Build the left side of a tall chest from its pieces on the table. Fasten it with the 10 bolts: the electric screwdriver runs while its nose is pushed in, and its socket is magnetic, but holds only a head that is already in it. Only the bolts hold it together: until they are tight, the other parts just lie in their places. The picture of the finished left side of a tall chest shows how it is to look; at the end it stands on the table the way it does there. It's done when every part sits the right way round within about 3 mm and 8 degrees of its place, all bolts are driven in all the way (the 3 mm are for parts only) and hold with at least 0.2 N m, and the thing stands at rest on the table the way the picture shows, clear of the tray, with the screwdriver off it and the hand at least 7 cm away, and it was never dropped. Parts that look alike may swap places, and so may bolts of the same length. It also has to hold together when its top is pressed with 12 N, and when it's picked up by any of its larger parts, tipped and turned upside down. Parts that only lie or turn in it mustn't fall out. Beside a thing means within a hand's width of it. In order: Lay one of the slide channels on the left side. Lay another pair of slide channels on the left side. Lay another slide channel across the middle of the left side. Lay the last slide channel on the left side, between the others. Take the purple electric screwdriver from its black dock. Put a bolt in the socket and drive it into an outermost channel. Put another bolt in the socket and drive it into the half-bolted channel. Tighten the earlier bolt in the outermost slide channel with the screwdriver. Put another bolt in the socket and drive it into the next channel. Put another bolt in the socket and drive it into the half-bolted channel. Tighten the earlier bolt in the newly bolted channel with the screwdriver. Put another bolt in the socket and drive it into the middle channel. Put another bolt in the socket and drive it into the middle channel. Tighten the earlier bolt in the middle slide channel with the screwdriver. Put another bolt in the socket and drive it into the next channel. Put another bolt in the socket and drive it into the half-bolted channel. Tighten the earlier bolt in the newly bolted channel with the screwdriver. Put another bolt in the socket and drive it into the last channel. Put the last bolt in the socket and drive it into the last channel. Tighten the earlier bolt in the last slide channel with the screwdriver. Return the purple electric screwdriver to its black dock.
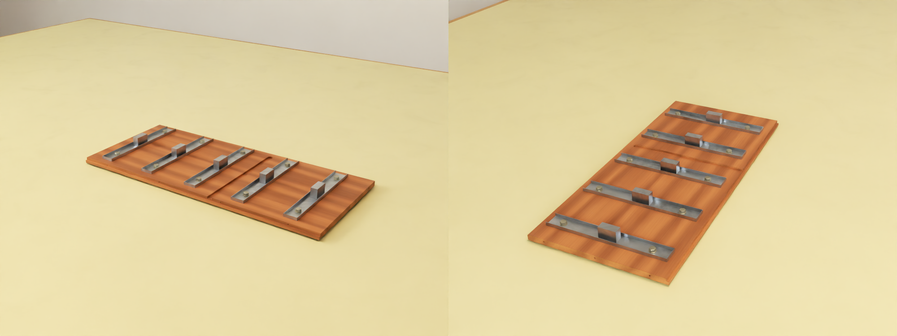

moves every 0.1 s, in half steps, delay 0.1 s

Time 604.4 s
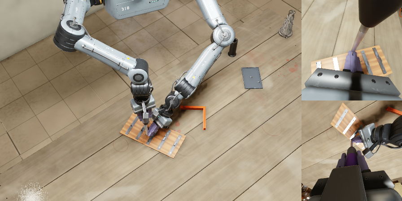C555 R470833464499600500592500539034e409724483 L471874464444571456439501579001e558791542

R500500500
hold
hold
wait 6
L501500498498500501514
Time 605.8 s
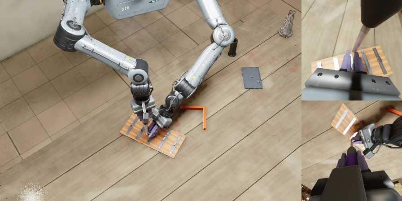C555 R470833464499600501592500539034e410724483 L471874464444570456439501579010e558791542

hold
L503500503
L510500507
L522498517
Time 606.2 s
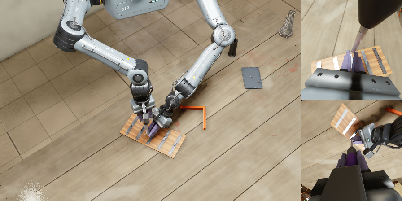C555 R470833464500600501592500539034e409724483 L472874465444570456439501579010e560791543

L544498534504496501500
R502498501498502499500 L561498546510492501500
R503500505498510499500 L573502556518488503500
R504502507500524500500 L580502560524482505500
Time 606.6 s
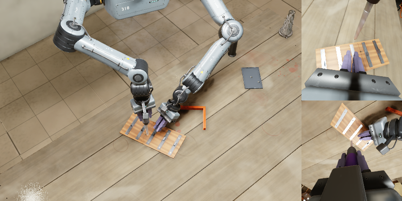C555 R471833464500600500593500536034e409724483 L485873474446573458434495575010e571789550

R509506517500546500500 L585504565528480504500
R513510525500566500500 L583504565530478503500e553474545
R516512530502580501500 L585506565530476503500
R517514532502590501500 L585508564529476502500
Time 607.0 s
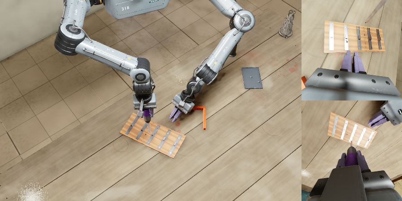C555 R474836470500600501598500480034e409729482 L507875491451581467421476557010e584784562

R521516536500592500500 L587508566529476500500
R521514536500592500500e509530497 L585504565527476500500
R519514535500594500500 L583504563527474500500
R517514534502590501500 L583506565527474500500
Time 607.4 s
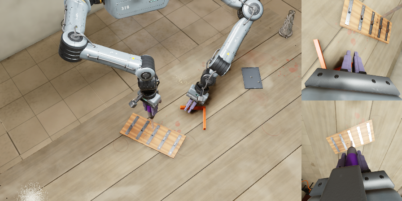C555 R478839476500600500567500426034e411737481 L524875503456586474413467537010e593778573

R516514530502580499500 L582506567526474497500
R516514524500566500500e510524501 L583502565526474497500
R511526518500548500500 L583502563526472497500e526474545
R506534514502534501500 L585504565525472495500
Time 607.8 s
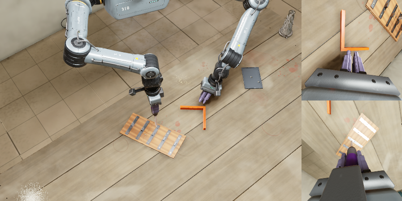C555 R480844482501600500522500403034e413744481 L542877518462591483407464511010e600774584

R503532505500518500500 L586504562523472494500
R499526502 L583508563525472495500
R500510500 L583506565525472495500
R501500498500500500500 L583504563521472492500
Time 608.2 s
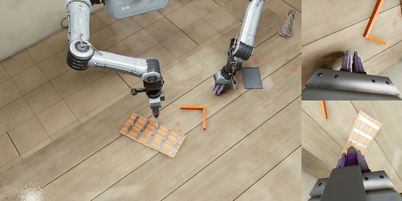C555 R481850482501600500514500401034e414748481 L564878534470595494407469481010e603768594

L585504564521472492500
L587502564521470492500
L585502564520470489500
L585502565520470489500
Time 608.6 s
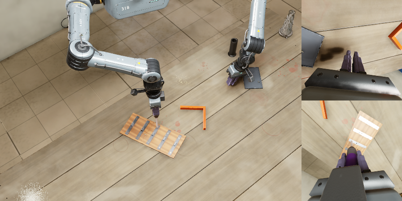C555 R481850483501600501514500401034e414748481 L581878547477597502411479458010e605763602

L583502565520470489500
L583502563519472487500
L577504557516474488500
L565510549514476490500
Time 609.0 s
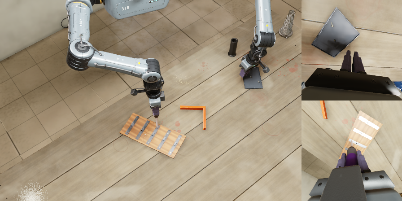C555 R481850483501600501514500401034e414748481 L600879561484598511422494438010e605760607

L546526535511484493500
L527538523506490495500e497514482
L512536510503496497500
L504526501
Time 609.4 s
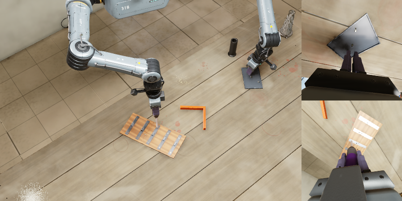C555 R481850483501600501514500401034e414747481 L607886566487598515428501431010e605763604

R500500500 L498516499
hold
hold
hold
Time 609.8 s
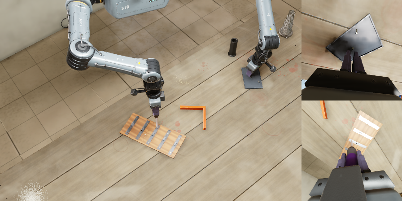C555 R481850483501600501514500401034e414747481 L607888566487598515428501431010e604764603

hold
hold
hold
hold
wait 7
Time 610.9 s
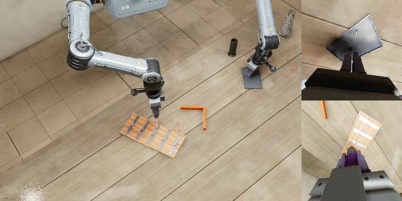C555 R481850483501600501514500401034e414747481 L606887566487598515428501431010e604764603

hold
hold
hold
hold
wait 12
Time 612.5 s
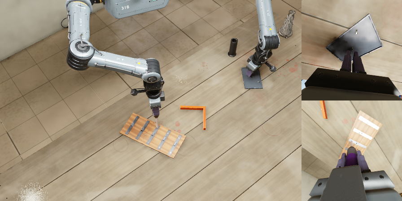C555 R481850483501600501514500401034e414747481 L606887566487598515428501431010e604764603

hold
hold
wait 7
R500502500 L500502500
R500504500 L500504500500498500500
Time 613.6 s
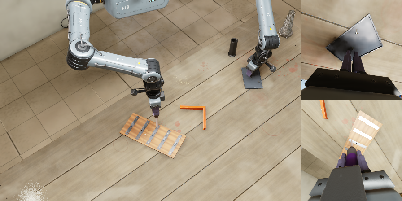C555 R481850483501600501514500401034e414748481 L607888566487598515428501431010e604764603

R500506500 L500508500
R500504500 L500510500
L499510502
R500498500 L500506500
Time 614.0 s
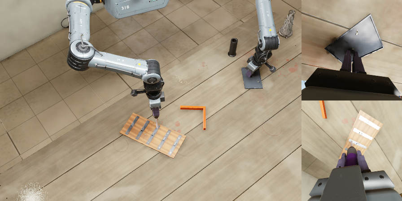C555 R480851483501600501514500401034e415748481 L606889566487598515428501430010e604765603

R498498499
hold
R501500498 L500500500
hold
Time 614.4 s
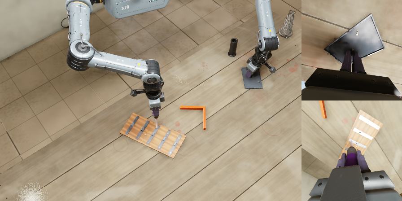C555 R480852483501600501514500401034e414748481 L606890566487598515428501430010e604765603

hold
R500500500
hold
hold
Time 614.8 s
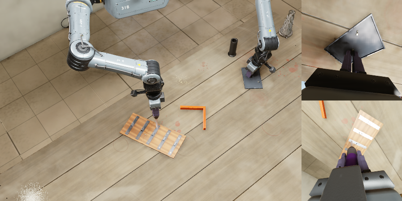C555 R480852483501600501514500401034e414749481 L606890566487598515428501430010e604765603

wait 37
L500502500500498500500
R500500500
hold
R501500498
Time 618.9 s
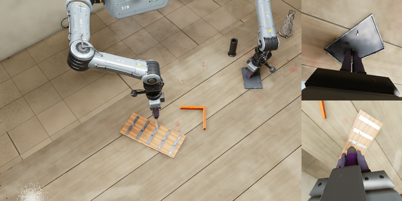C555 R480852483501600501514500401034e414749481 L606890567487598515429501430010e604766603

R502500499 L500502500
hold
R501498502 L500502500
L501502498500498500500
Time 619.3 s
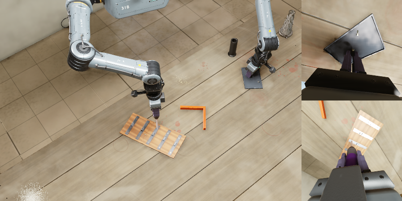C555 R481852483501600501514500401034e415749481 L606891567487598515429501430010e604766602

R499498502
R498498499
hold
R499500498 L500502500
